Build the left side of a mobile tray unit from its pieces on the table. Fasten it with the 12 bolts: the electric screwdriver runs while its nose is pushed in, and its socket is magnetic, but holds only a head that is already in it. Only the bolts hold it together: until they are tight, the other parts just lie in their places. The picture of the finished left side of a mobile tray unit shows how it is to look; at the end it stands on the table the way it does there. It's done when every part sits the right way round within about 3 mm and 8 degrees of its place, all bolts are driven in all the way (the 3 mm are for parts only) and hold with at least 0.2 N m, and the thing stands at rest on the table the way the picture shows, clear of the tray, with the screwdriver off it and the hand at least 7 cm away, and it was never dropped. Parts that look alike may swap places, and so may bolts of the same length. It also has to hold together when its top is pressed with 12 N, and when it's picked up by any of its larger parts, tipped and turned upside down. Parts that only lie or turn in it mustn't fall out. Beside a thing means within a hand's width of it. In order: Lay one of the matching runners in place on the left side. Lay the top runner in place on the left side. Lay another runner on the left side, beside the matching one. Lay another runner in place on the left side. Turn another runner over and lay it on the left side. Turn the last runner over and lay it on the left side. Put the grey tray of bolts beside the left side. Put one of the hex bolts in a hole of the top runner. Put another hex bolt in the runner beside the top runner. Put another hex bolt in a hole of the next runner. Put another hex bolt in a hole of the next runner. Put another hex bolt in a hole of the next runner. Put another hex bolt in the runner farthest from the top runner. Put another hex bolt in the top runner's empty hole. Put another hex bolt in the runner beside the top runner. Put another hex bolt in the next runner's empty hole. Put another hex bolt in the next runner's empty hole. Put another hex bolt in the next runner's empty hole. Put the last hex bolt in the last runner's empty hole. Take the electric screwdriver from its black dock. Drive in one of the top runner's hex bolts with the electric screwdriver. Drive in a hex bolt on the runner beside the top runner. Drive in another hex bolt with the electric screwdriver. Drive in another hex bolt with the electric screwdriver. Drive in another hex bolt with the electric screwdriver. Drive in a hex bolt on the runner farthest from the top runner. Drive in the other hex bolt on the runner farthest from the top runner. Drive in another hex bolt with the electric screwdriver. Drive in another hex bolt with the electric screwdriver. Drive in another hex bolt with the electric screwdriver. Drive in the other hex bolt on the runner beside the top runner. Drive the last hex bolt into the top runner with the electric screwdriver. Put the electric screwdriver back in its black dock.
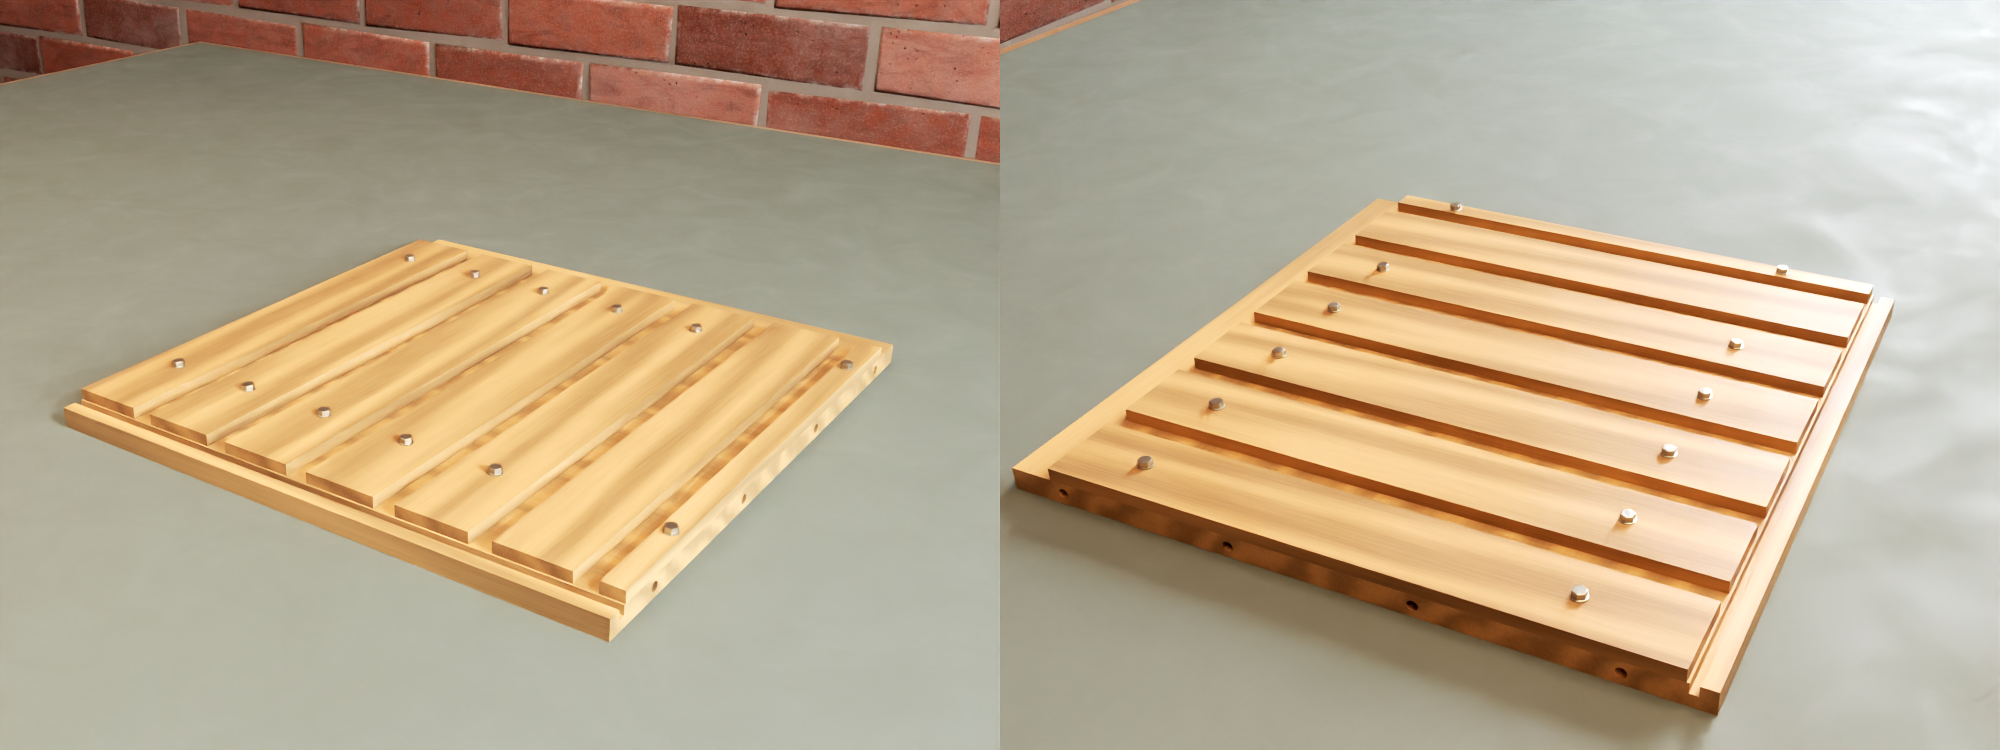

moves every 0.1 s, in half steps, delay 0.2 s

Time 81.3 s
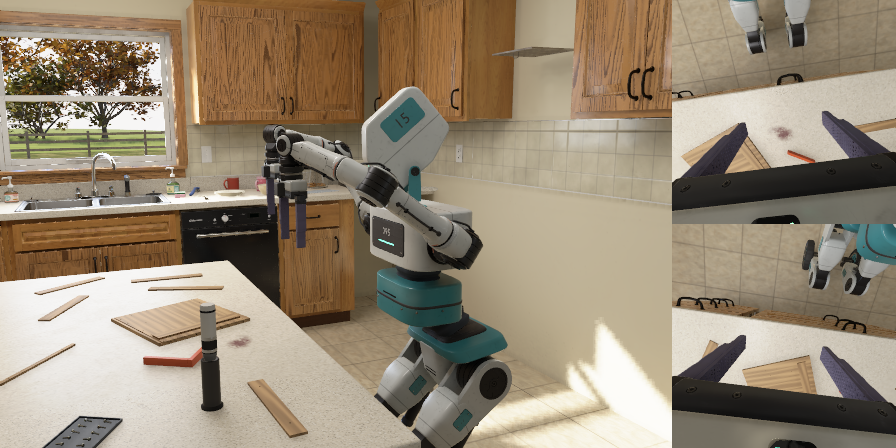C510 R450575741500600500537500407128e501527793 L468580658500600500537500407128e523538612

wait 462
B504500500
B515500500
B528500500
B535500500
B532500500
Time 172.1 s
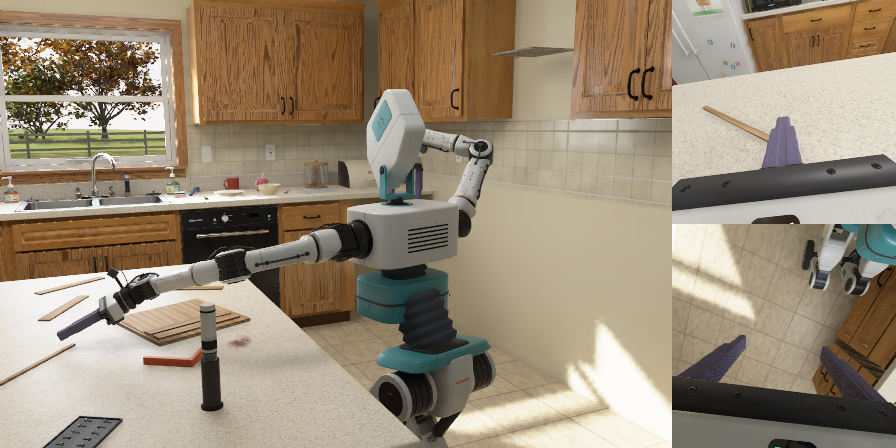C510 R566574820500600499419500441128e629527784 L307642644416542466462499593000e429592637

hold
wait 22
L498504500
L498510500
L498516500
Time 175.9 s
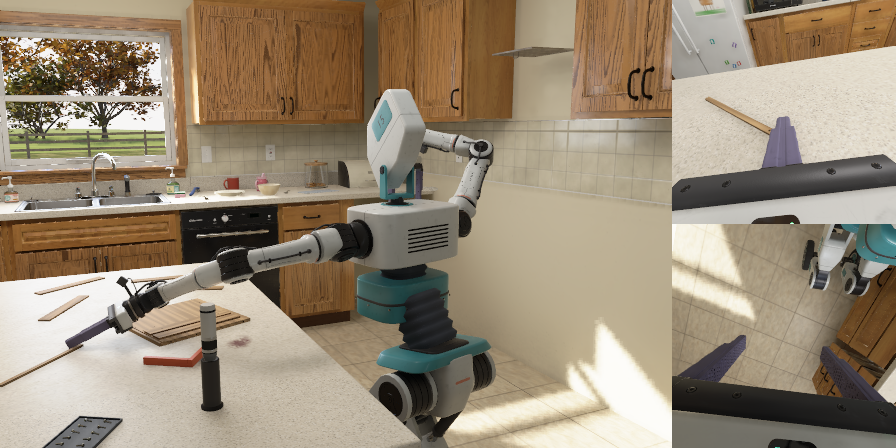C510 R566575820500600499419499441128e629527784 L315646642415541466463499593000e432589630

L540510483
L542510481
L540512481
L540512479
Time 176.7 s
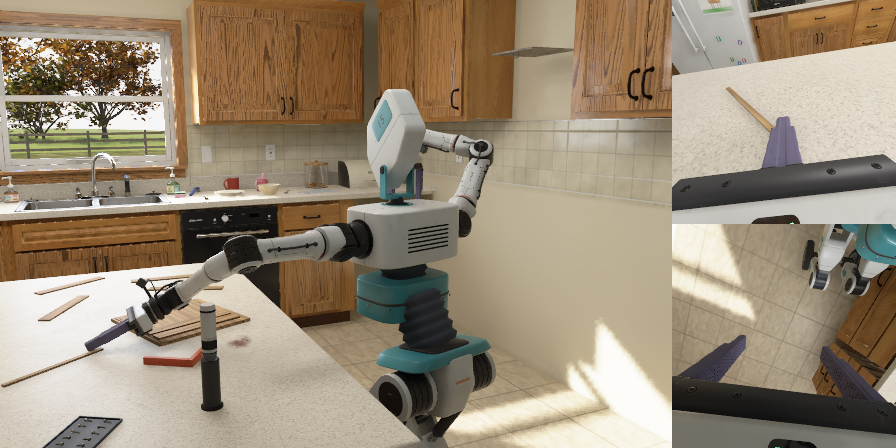C510 R566575820500600499419499441128e629527784 L331646634415541467463499593000e440579619

L534512468
L536514468
L534514466e520486482
L532514464
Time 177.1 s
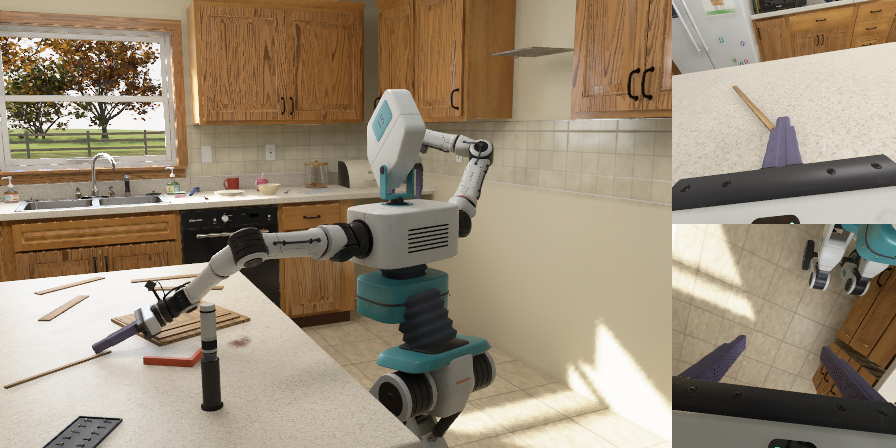C510 R566575820500600499419499441128e629527784 L338645629414540467464499593000e444574615

L532514462
L530514462
L526514463
L524514467
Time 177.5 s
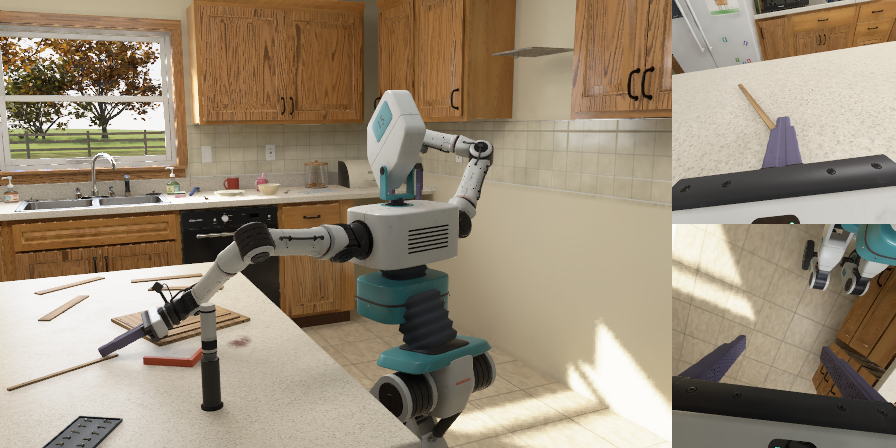C510 R566575820500600499419499441128e628528784 L343645623415541467464499593000e448570612

L519514474
hold
hold
hold
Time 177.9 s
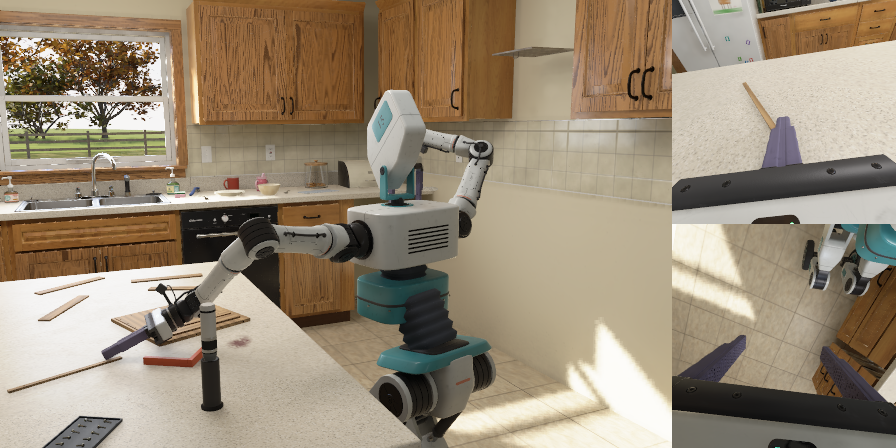C510 R566575820500600499419499441128e628528784 L346645619415540467464499593000e450568610

hold
hold
hold
hold
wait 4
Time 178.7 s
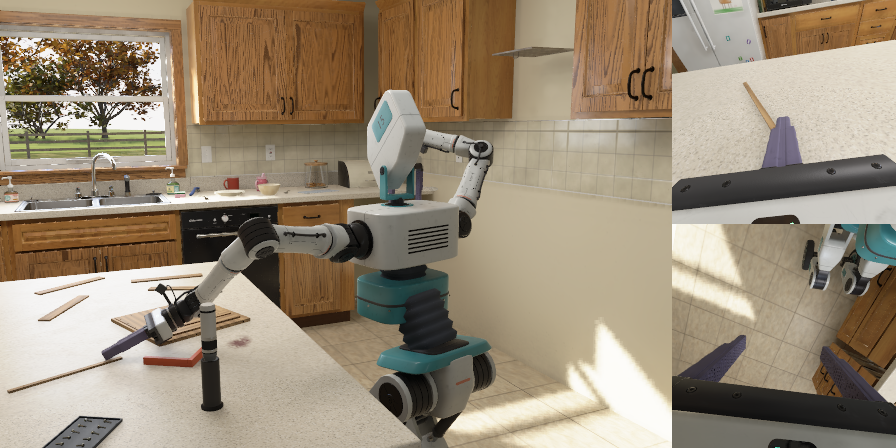C510 R566575820500600499419499441128e628528784 L346646619415541467463499593000e450568610

hold
hold
hold
hold
hold
hold
hold
hold
L505512493
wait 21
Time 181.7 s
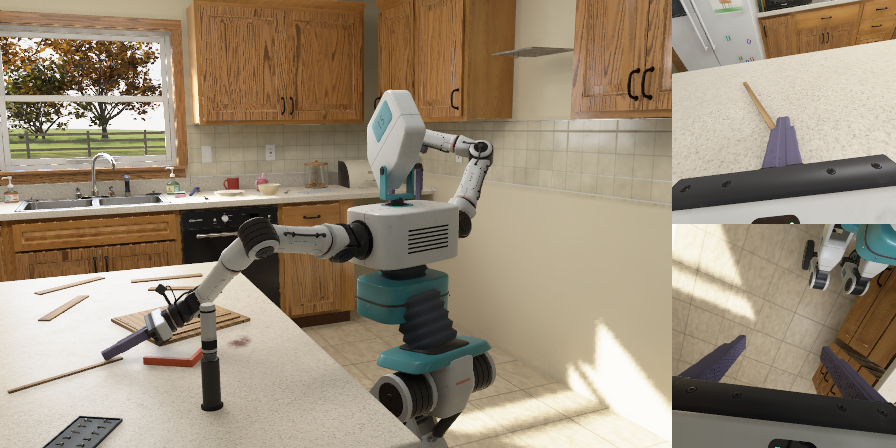C510 R566575820500600499419499441128e628528784 L346646619415541467463499593000e450568610

hold
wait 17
L502502498
L502492498
L502474496498496498500
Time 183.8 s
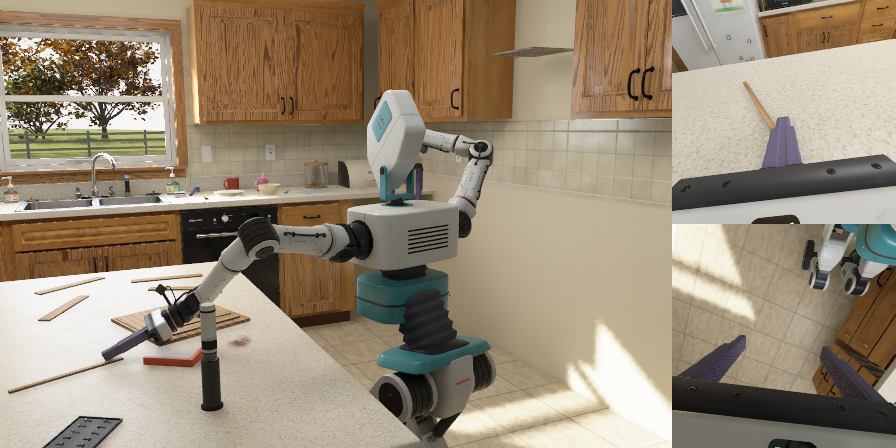C510 R566575820500600499419500441128e628528784 L347646618416542466463499593000e450568610

L497458490496488498518
L492460483496476496500
L489472475497466494536
L491486473503464488500
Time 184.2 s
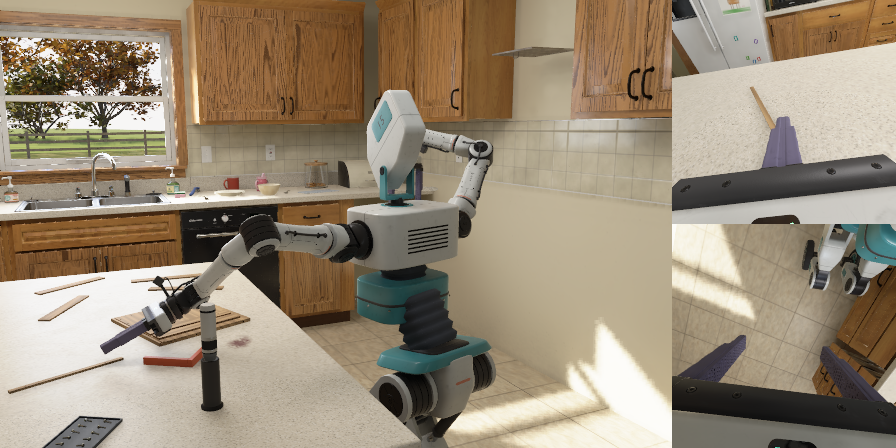C510 R566574820500600499419500441128e628528784 L346639616420542457454502589000e450567611

L491494473510464479538
L493498479517468472500
L494502485525476469500
L495502489533484470500
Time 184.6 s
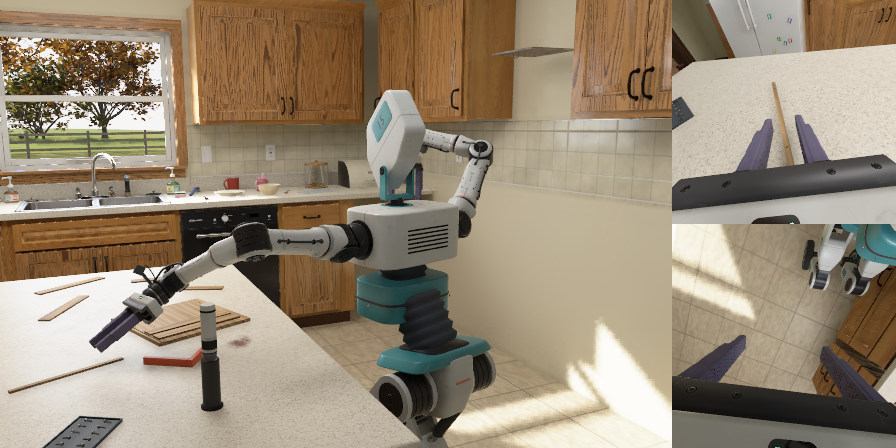C510 R566574820500600499419500441128e628528784 L344637611442557442433506574038e444572615

L493502493537490472500
L493502495537496474500
L496504496535500476500
L496502496526502483500
